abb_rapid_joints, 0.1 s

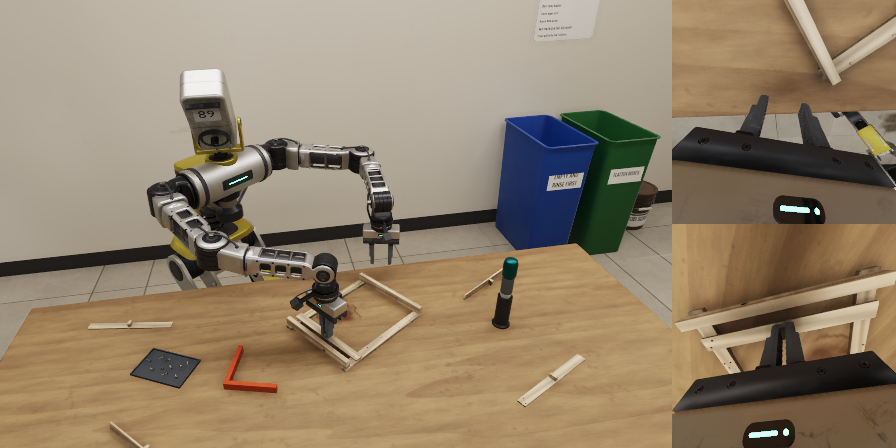R joints 84 13 -91 49 -93 85 131, 583 -123 29, -2 0 -100, -100 9 2, 7. L joints 86 39 -90 82 -92 87 -12, 517 209 57, 0 0 -100, -82 -57 0, 43. Torso joints 307. Base. Camera 1277 -831 931, -58 64 -50, 75 66 -4
T_ROB_R: MoveAbsJ [83.6,13.4,-90.6,48.9,-92.9,85.3,130.6], vmax, fine, tool0;
T_ROB_R: g_MoveTo 6.9;
T_ROB_L: MoveAbsJ [85.9,38.6,-90.4,81.8,-92.4,87.0,-12.0], vmax, fine, tool0;
T_ROB_L: g_MoveTo 43.3;
Set_torso [307.3];
Set_base [0.0,0.0,0.0];

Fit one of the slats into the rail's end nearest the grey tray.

T_ROB_R: MoveAbsJ [83.5,13.2,-90.6,48.2,-92.9,85.3,130.2], vmax, fine, tool0;
T_ROB_R: g_MoveTo 0.3;
